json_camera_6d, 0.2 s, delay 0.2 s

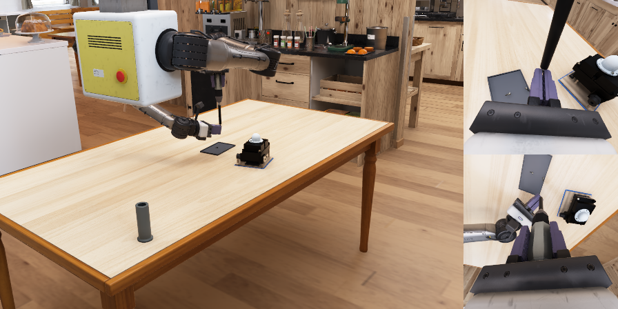R -57 -300 2051, 4 93 37, 100 -2 -5, 30. L -61 -109 2114, 87 2 49, 47 29 -83, 2. Base. Camera 733, -3 -94 -34
{"right": {"position": [-0.057, -0.300, 2.051], "rotation": [0.036, -0.368, 0.929, 0.999, -0.023, -0.048], "gripper": 0.030}, "left": {"position": [-0.061, -0.109, 2.114], "rotation": [0.159, -0.957, -0.242, 0.469, 0.289, -0.835], "gripper": 0.002}, "base": [0.000, 0.000, 0.000]}

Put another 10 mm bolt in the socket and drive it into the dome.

{"right": {"position": [-0.057, -0.299, 2.051], "rotation": [0.036, -0.364, 0.931, 0.999, -0.020, -0.047], "gripper": 0.000}, "left": {"position": [-0.063, -0.110, 2.112], "rotation": [0.203, -0.954, -0.219, 0.468, 0.291, -0.834], "gripper": 0.000}, "base": [0.000, 0.000, 0.000]}
